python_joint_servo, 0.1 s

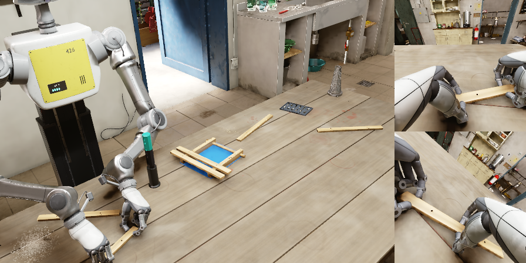R joints 42 42 -66 88 24 -48 57, 704 -190 3, 3 1 -100, 97 23 3, 9, tips 17 33 122, 18 68 123, 7 48 68, -11 47 60. L joints 32 10 -57 80 -9 -60 107, 667 -70 9, 22 -48 -85, -92 -39 -2, 10, tips 17 -31 122, 18 -66 123, 7 -48 68, -11 -46 60. Torso joints 752. Base. Camera 1514 -358 876, -71 50 -50, 61 79 -7
right.servo_j([0.728, 0.727, -1.144, 1.542, 0.424, -0.835, 0.988])
right.gripper.move(0.009)
right.move_thumb(0.017, 0.033, 0.122)
right.move_index(0.018, 0.068, 0.123)
right.move_middle(0.007, 0.048, 0.068)
right.move_ring(-0.011, 0.047, 0.060)
left.servo_j([0.561, 0.171, -1.002, 1.404, -0.165, -1.045, 1.867])
left.gripper.move(0.010)
left.move_thumb(0.017, -0.031, 0.122)
left.move_index(0.018, -0.066, 0.123)
left.move_middle(0.007, -0.048, 0.068)
left.move_ring(-0.011, -0.046, 0.060)
torso.move(0.752)
base.move(0.000, 0.000, 0.000)

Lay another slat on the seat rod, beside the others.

right.servo_j([0.727, 0.727, -1.144, 1.541, 0.423, -0.835, 0.988])
right.gripper.move(0.000)
right.move_thumb(0.018, 0.046, 0.118)
right.move_index(0.020, 0.056, 0.117)
right.move_ring(-0.012, 0.047, 0.060)
left.gripper.move(0.000)
left.move_thumb(0.017, -0.039, 0.120)
left.move_index(0.019, -0.060, 0.121)
